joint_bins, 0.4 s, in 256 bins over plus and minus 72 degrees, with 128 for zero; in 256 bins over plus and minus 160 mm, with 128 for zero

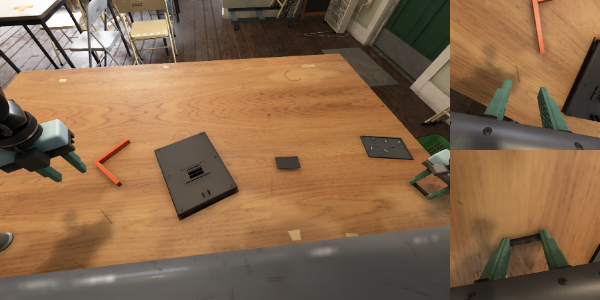R joints 106 88 -110 85 -87 61 -112, 361 -632 23, -1 1 -100, 96 29 -1, 44. L joints 142 64 -122 120 -84 77 -107, 427 320 183, 0 0 -100, 36 -93 0, 40. Torso joints 421. Base. Head -6 54. Camera 179 -8 559, 58 -6 -81, -10 -99 0

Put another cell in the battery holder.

134 134 138 138 123 143 135 80 128 128 128 128 128 128 128 94 128 128 128 128 128 128
